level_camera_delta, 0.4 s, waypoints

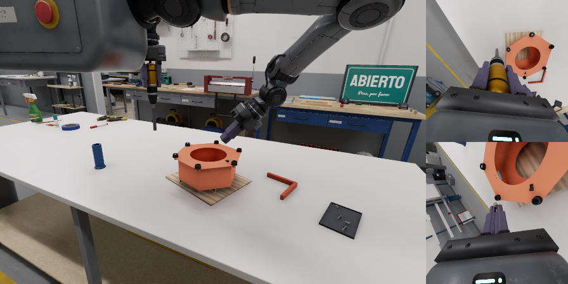R 47 234 705, -69 72 2, 69 66 30, 3. L -208 65 768, 0 100 0, 86 0 51, 35. Base. Camera 1221, 1 33 94, 100 -2 0

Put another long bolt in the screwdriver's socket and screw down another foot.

R405498527545458512498 L500499500500500500465 B500500500
